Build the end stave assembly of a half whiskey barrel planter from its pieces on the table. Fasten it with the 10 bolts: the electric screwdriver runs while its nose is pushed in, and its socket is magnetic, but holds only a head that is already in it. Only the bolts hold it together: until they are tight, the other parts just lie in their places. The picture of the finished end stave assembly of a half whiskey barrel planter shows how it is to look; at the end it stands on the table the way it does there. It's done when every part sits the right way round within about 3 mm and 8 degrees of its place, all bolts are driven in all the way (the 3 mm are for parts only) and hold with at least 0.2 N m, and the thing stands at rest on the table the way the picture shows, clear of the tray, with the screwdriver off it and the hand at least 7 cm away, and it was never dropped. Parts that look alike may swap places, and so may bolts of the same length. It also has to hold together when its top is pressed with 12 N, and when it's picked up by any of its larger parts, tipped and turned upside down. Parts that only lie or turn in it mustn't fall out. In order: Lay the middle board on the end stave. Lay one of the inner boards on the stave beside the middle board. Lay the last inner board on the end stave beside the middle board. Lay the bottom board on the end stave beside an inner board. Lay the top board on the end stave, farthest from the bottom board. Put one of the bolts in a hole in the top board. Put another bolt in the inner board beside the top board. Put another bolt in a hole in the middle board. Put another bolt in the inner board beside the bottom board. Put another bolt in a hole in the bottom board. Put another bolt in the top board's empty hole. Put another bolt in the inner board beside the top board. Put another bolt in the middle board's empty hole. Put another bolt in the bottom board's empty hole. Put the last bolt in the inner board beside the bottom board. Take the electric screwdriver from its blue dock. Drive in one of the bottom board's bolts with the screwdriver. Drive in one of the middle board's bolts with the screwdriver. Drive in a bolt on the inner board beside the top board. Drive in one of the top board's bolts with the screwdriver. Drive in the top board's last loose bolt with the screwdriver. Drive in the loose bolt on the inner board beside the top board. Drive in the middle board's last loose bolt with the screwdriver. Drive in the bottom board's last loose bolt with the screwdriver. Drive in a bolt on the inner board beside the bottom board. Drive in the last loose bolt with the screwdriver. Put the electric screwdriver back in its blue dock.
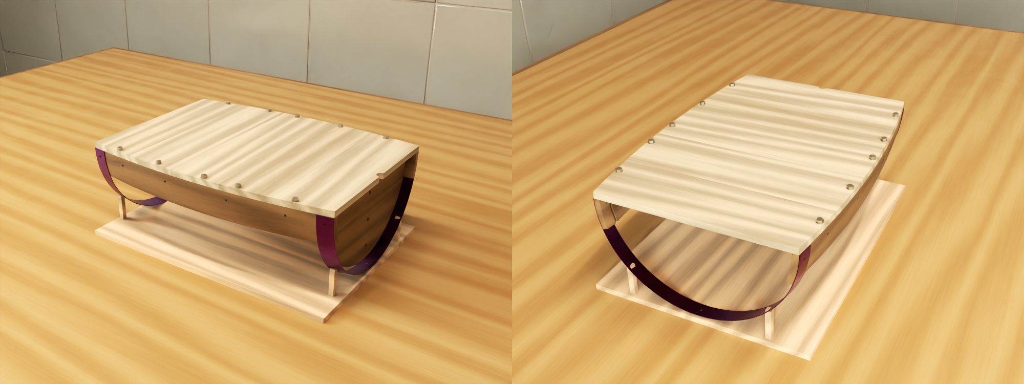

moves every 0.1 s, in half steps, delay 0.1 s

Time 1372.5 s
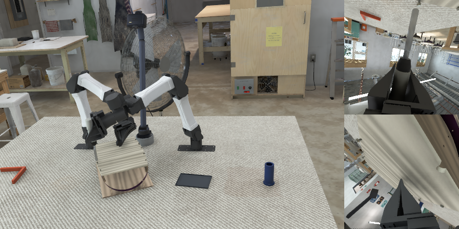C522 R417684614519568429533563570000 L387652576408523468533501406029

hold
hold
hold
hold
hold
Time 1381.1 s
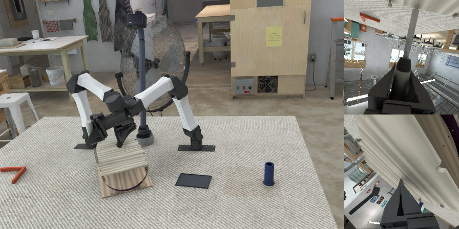C522 R417684614519568429533563570000 L387655575408525468533501406029

hold
hold
hold
hold
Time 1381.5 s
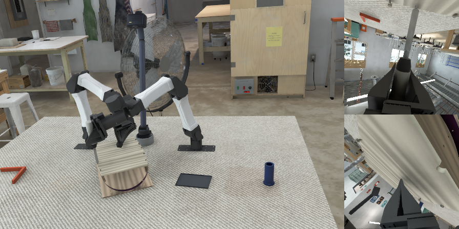C522 R417684614519568429533563570000 L387655575408525468533501406029

hold
hold
hold
hold
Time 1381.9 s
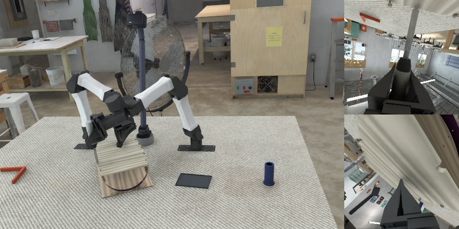C522 R417684614519568429533563570000 L387655575408525468533501406029

hold
hold
hold
hold
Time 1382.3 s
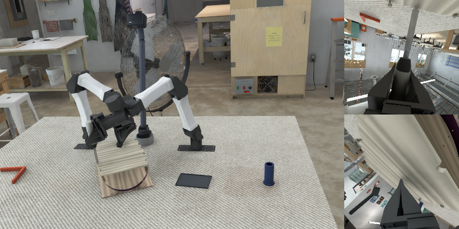C522 R417684614519568429533563570000 L387655575408525468533501406029

hold
hold
hold
hold
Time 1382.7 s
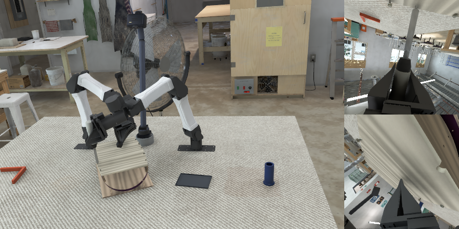C522 R417684614519568429533563570000 L387655575408525468533501406029

hold
hold
hold
hold
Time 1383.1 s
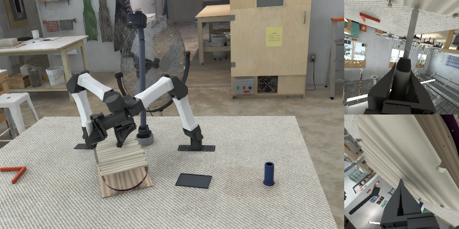C522 R417684614519568429533563570000 L387655575408525468533501406029

hold
hold
hold
hold
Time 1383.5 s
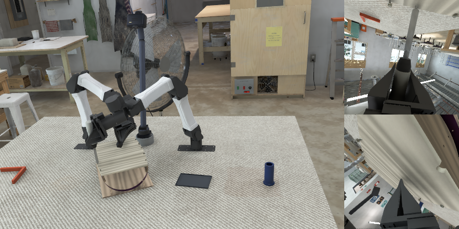C522 R417684614519568429533563570000 L387655575408525468533501406029

hold
hold
hold
hold
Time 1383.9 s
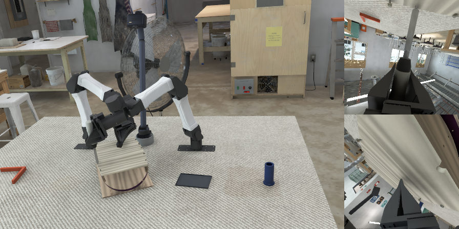C522 R417684614519568429533563570000 L387655575408525468533501406029

hold
hold
hold
hold
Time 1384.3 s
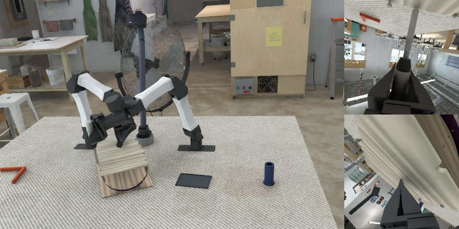C522 R417684614519568429533563570000 L387655575408525468533501406029

hold
hold
hold
hold
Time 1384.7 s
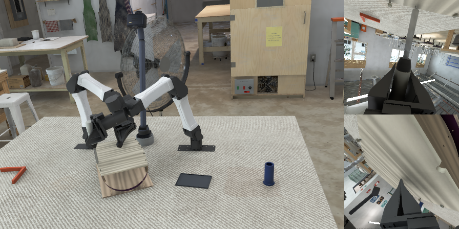C522 R417684614519568429533563570000 L387655575408525468533501406029

hold
hold
hold
hold
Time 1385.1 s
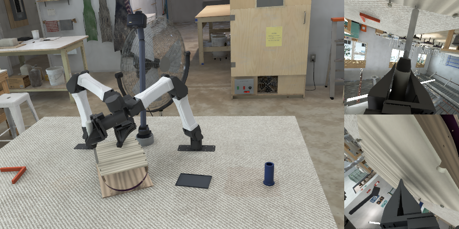C522 R417684614519568429533563570000 L387655575408525468533501406029

hold
hold
hold
hold
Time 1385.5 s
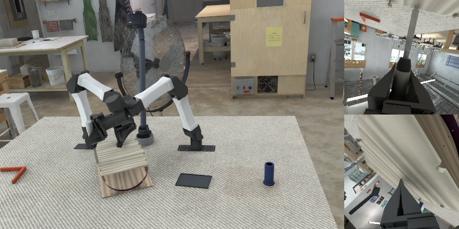C522 R417684614519568429533563570000 L387655575408525468533501406029

hold
hold
hold
hold
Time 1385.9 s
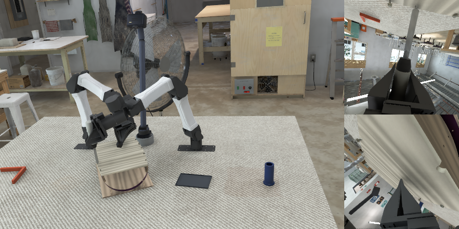C522 R417684614519568429533563570000 L387655575408525468533501406029

hold
hold
hold
hold
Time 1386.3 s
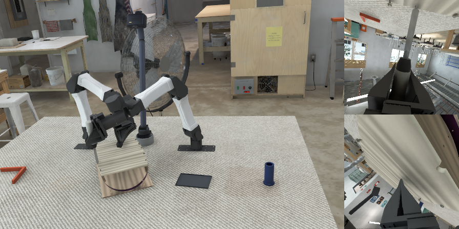C522 R417684614519568429533563570000 L387655575408525468533501406029

hold
hold
hold
hold
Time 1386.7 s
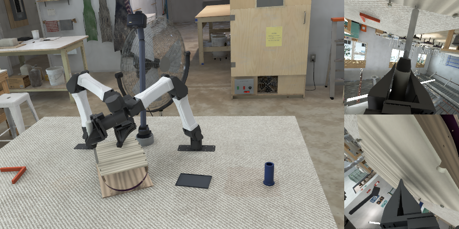C522 R417684614519568429533563570000 L387655575408525468533501406029

hold
hold
L496486497496500505500
L503498501496500502500
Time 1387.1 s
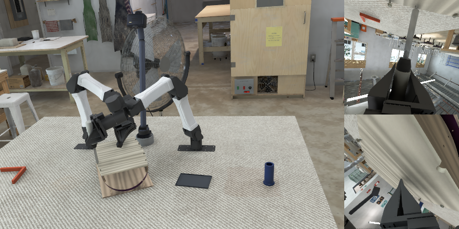C522 R417684614519568429533563570000 L388654575409525468534501406029

L508524507502500495500
L515560510509500486500
L521598514516500475500
L529630521523500467500
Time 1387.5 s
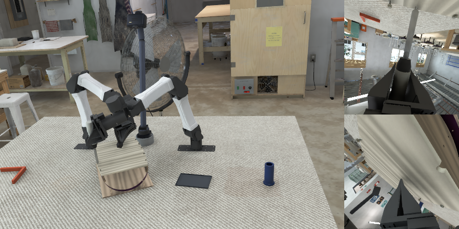C522 R417684614519568429533563570000 L388656575409525468534501406029

L538658525530498459500
L545684528533498452500
L547694529536498449500
L548696526
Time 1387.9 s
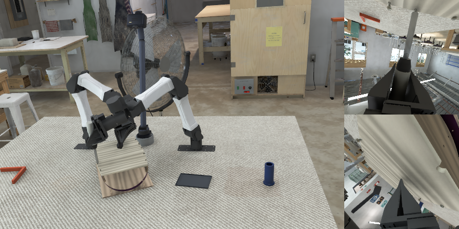C522 R417684614519568429533563570000 L388657575408524468534501406029

L547698527537498446500
hold
hold
hold
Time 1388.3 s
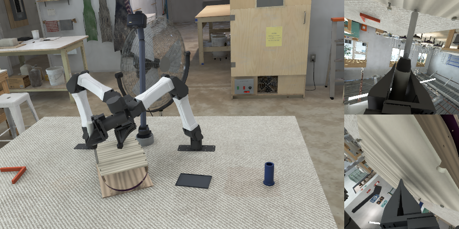C522 R417684614519568429533563570000 L388657576408524468533501406029

hold
hold
hold
hold
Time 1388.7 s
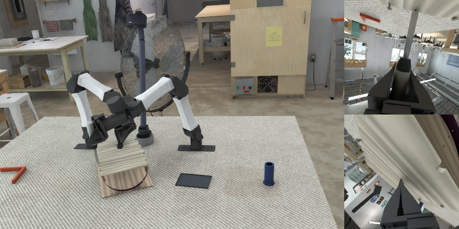C522 R417684614519568429533563570000 L388657576408524468533501406029

hold
hold
hold
hold
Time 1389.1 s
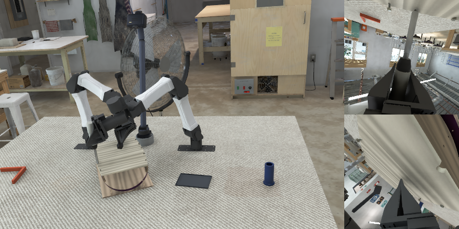C522 R417684614519568429533563570000 L388657576408524468533501406029

L548694526
hold
hold
hold
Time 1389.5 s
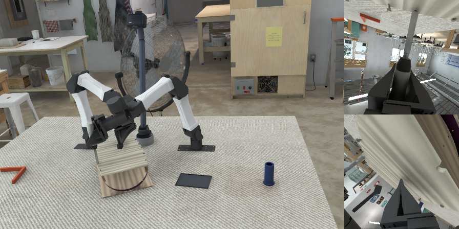C522 R417684614519568429533563570000 L388657576408524468533501406029

hold
hold
hold
hold
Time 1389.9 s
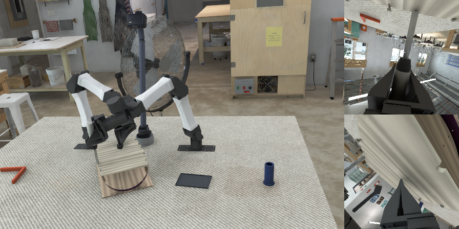C522 R417684614519568429533563570000 L388657576408524468533501406029

hold
hold
hold
hold
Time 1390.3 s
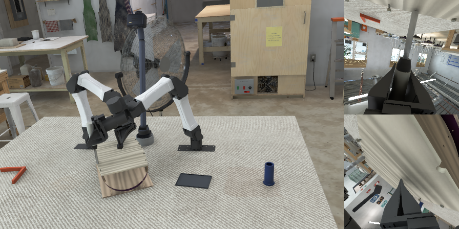C522 R417684614519568429533563570000 L388657576408524468533501406029

hold
hold
hold
hold
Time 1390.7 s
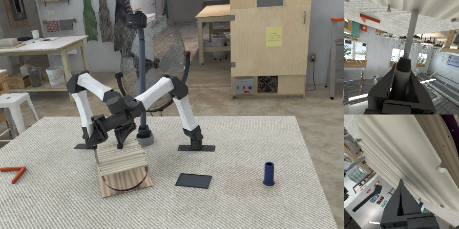C522 R417684614519568429533563570000 L388657576408525468533501406029

hold
hold
hold
hold
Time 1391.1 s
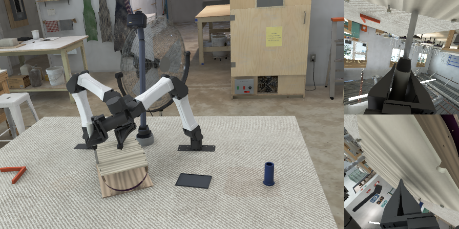C522 R417684614519568429533563570000 L388658576408525468533501406029

hold
hold
hold
hold
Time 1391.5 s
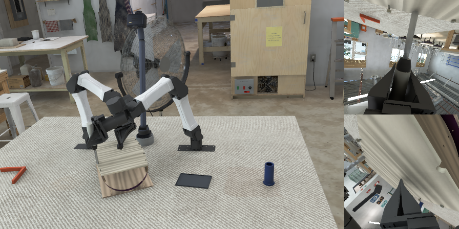C522 R417684614519568429533563570000 L388658576409525468533501406029

hold
hold
hold
hold
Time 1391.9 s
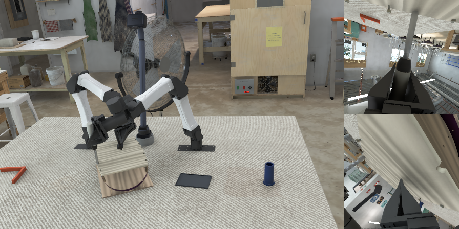C522 R417684614519568429533563570000 L388658576408525468533501406029

hold
hold
hold
hold
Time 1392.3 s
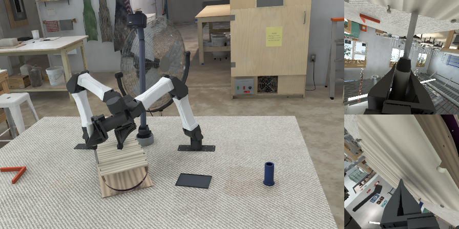C522 R417684614519568429533563570000 L388658576408525468533501406029

hold
hold
hold
hold
